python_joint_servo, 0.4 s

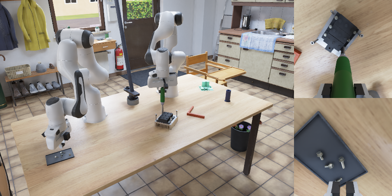R joints -31 15 -15 150 14 16 -103, 343 -677 63, 0 -1 -100, -71 70 -1, 8. L joints 18 -5 29 140 3 43 19, 391 14 235, 2 -2 -100, -42 -91 1, 30. Camera 1548 -870 845, -76 50 -41, 56 83 -3
right.servo_j([-0.535, 0.261, -0.254, 2.625, 0.243, 0.273, -1.805])
right.gripper.move(0.008)
left.servo_j([0.307, -0.091, 0.502, 2.444, 0.054, 0.754, 0.333])
left.gripper.move(0.030)

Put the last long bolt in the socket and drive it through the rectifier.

right.servo_j([-0.595, 0.294, -0.194, 2.620, 0.230, 0.240, -1.987])
right.gripper.move(0.009)
left.servo_j([0.306, -0.081, 0.504, 2.449, 0.043, 0.738, 0.341])
left.gripper.move(0.000)
